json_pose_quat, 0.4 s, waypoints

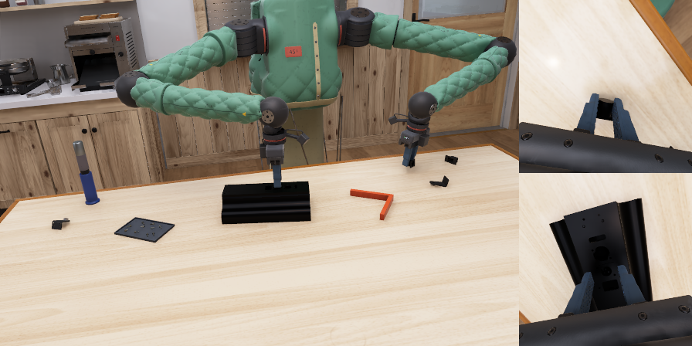R 728 -213 96, -1 0 -100, 98 -20 -1, 38. L 558 271 30, -14 -11 -98, -58 82 -1, 22. Base. Camera 1909 -367 635, -92 8 -39, 12 99 -8
{"right": {"position": [0.728, -0.213, 0.096], "rotation": [0.004, -0.773, -0.634, 0.002], "gripper": 0.038}, "left": {"position": [0.558, 0.271, 0.030], "rotation": [0.081, 0.300, -0.950, 0.032], "gripper": 0.022}, "base": [0.000, 0.000, 0.000]}

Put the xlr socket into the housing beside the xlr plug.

{"right": {"position": [0.725, -0.179, 0.129], "rotation": [0.054, -0.867, -0.495, 0.025]}, "left": {"position": [0.575, 0.234, 0.071], "rotation": [0.031, 0.208, -0.975, 0.070], "gripper": 0.000}}
